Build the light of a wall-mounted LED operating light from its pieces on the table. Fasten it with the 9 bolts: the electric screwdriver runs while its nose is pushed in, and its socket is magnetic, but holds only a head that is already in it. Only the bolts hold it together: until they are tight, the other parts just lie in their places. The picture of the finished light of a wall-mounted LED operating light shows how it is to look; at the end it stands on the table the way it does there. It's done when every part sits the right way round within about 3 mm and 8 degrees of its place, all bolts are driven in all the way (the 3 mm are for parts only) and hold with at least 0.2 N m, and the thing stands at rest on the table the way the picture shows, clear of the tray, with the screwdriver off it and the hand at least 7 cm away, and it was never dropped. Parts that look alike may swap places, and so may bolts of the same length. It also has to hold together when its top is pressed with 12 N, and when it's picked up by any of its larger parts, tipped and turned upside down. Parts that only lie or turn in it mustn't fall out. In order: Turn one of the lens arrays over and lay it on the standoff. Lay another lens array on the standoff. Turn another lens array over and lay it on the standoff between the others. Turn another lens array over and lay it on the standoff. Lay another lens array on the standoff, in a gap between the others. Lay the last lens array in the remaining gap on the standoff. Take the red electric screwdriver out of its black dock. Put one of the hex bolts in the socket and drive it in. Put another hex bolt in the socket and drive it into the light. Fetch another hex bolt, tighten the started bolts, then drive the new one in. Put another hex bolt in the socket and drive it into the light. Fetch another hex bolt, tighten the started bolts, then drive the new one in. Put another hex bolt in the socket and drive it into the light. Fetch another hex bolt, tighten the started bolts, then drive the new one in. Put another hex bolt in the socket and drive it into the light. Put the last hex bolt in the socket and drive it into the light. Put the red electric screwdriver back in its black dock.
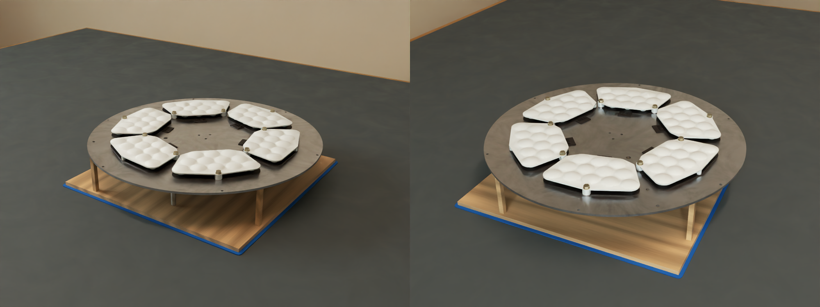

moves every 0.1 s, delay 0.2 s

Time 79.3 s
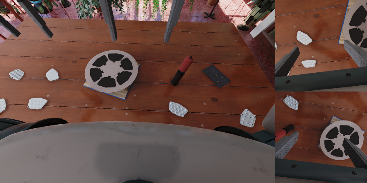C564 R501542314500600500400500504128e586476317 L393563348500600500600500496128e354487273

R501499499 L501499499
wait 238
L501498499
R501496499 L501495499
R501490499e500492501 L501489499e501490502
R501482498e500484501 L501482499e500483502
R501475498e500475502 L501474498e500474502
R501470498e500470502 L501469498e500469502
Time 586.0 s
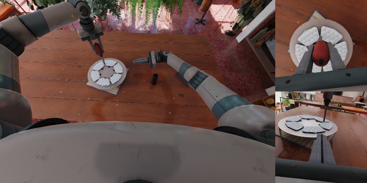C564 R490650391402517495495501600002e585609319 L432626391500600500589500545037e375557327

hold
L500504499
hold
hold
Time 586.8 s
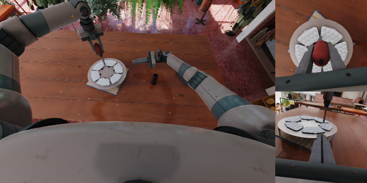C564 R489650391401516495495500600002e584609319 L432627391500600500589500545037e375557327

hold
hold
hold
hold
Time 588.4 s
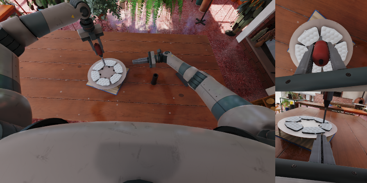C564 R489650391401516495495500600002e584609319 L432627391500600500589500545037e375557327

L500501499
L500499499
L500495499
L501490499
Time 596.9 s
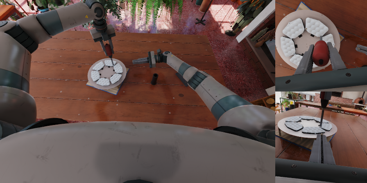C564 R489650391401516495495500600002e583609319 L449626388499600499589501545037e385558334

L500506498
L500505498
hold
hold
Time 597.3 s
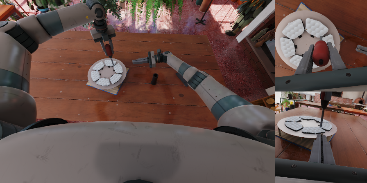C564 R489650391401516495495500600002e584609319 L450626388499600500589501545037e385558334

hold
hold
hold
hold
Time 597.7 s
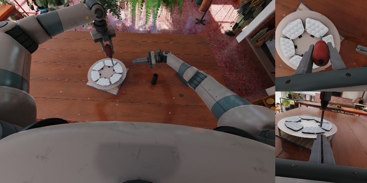C564 R489650391401516495495500600002e584609319 L450627388499600500589500545037e385558334

hold
hold
hold
L501503498
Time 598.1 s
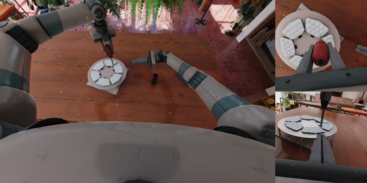C564 R489650391401516495495500600002e584609319 L450627388499600500589500545037e385558334

hold
hold
hold
hold
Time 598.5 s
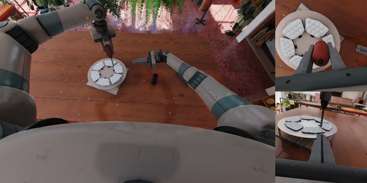C564 R489650391401516495495500600002e584609319 L450627388499600500589500545037e385558333

hold
hold
hold
hold
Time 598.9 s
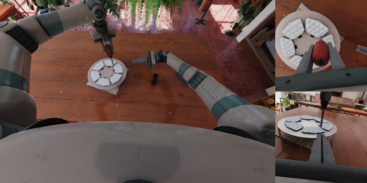C564 R489650391401516495495500600002e584609319 L450627388499600500589500545037e385558333

hold
hold
hold
hold
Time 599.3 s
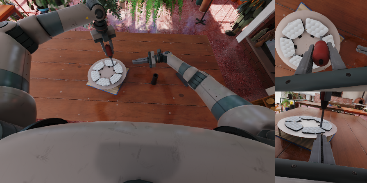C564 R489650391401516495495500600002e584609319 L450627388499600500589501545037e385558333

hold
hold
hold
hold
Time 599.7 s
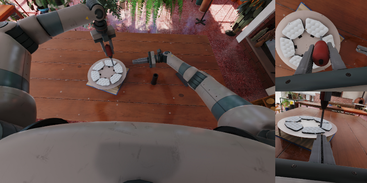C564 R489650391401516495495500600002e584609319 L450627388499600500589500545037e385558333

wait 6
L500501499
L500498499
L500495498
L501489498
L502482499
L507474499
L516470500
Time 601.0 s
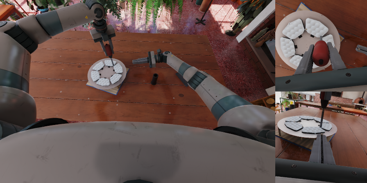C564 R489650391401516495495500600002e584609319 L450626388500600500589500545037e384558333

L529472500
L543476502
L553478503
L560481503
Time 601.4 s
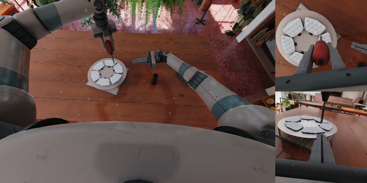C564 R489650391401516495495500600002e584609319 L454618388500600500589500545037e387554335

L561483502
L559486501
L551491501
L540497501
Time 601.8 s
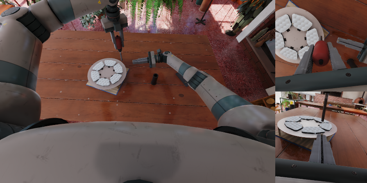C564 R489650391401516495495500600002e584609318 L471612389499600499589501545037e401551342

L527502501
L515505500
L506505500
hold
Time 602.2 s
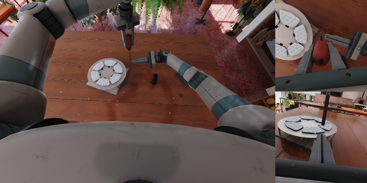C564 R489650391401516495495500600002e584609319 L486611390499600500589501545037e414550346

hold
hold
hold
hold
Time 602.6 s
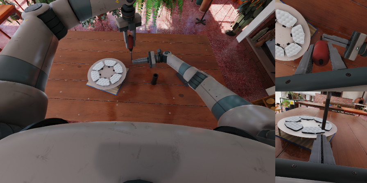C564 R489650390401516495495500600002e584609319 L488613391500600500589500545037e415551346

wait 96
L501499499
L503500499
L505503498
L506505498
L505505498
L503503499
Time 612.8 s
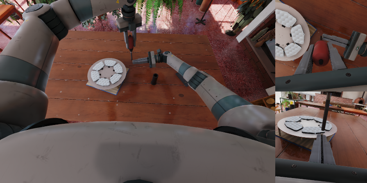C564 R489650391401516495495500600002e584609319 L488613391500600500589500545037e416551347

L501501499
L500501498
L500500498
hold
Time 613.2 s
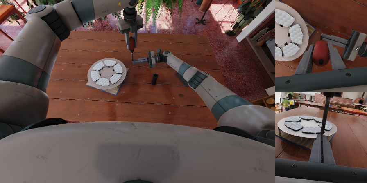C564 R489650390401516495495500600002e584609318 L490615390500600500589501545037e417553347

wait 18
L501499498
hold
hold
L500500498
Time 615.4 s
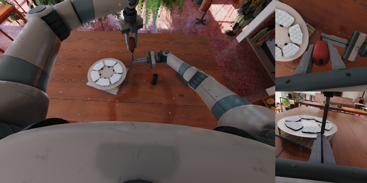C564 R489650390401516495495500600002e584609319 L490615390499600500589501545037e417553347

L500502498
L500504499
L500505499
hold
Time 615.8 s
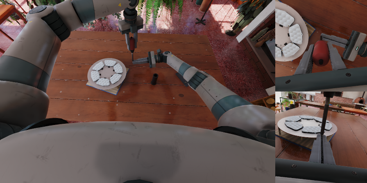C564 R489650390401516495495500600002e584609319 L490616390499600500589500545037e417553347

hold
hold
hold
L500498498
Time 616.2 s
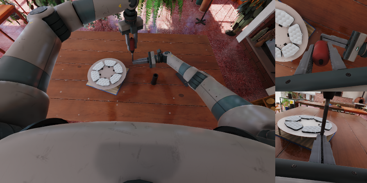C564 R489650390401516495495500600002e584609318 L490617390499600500589501545037e417553347

L500496498
hold
hold
hold
hold
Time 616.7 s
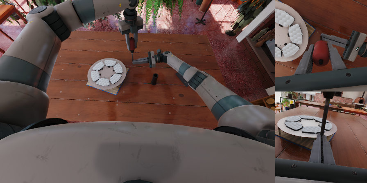C564 R489650390401516495495500600002e584609319 L490616390499600500589501545037e417553347

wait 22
R500498499500500500514
R500498499500500500508
hold
hold
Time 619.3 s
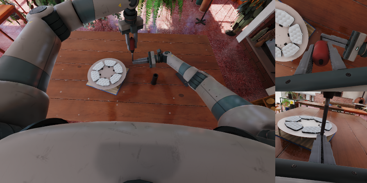C564 R489650391401516495495500600015e584609319 L490616390499600500589501545037e417553347

R500499498
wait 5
L500497498
R503499498 L500494499
R507499498498500499500 L498491498
R515501496493501496500 L494487497
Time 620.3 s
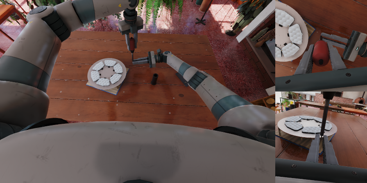C564 R489650390401516495495500600010e584609319 L490616390500600500589500545037e417553347

R524502495487503493500 L488486494
R534503493479505489500 L477487489
R541504492473508485500 L466490483
R545504490468510482500 L454494477
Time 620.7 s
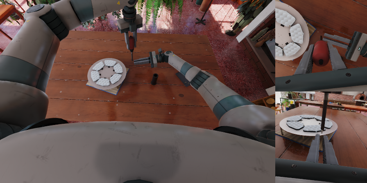C564 R493651390402519495496507600010e588608318 L488613390500600500589500545037e415552346

R547505490465512481500 L447498473e447499481
R547505490464514481500 L442502472
R547505489465516480500 L441504472
R547506489466519480500 L441504472
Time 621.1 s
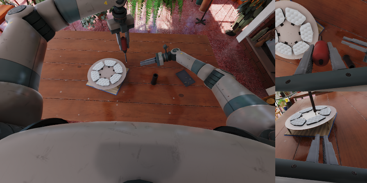C564 R507652388406535496510538592010e603601316 L476611384500600501589500545037e401551342

R547506488467520480500e533459502 L441503472
R547507488467522480500 L442501471
R547506488469524480500 L442501470
R548506488470526480500 L442502469
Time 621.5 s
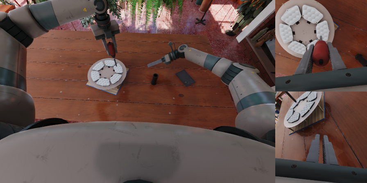C564 R522655385416554496538565566010e617589316 L457613375500600500589500545037e383552333

R549506488472527480500 L443503470
R549505489473528481500 L446505472
R549505489474530481500 L452507476
R550505489476531481500 L463510482
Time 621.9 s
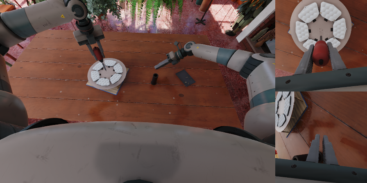C564 R536657382427568497564570532010e626574316 L440614367500600500589500545037e366552320

R550505488477533480500 L474512487
R550505488479534480500 L486511492
R550504489481535480500e504462503 L494507495
R551504489483535481500 Le500499500
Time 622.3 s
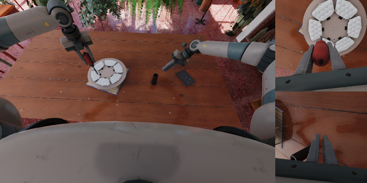C564 R552659378442581497581557489010e631562315 L425617360500600500589500545037e356553309

R552503489485536481500 L500500498
R552503489487537481500e505479497
R552503488489538481500e508490493
R552503488491539481500e511499490
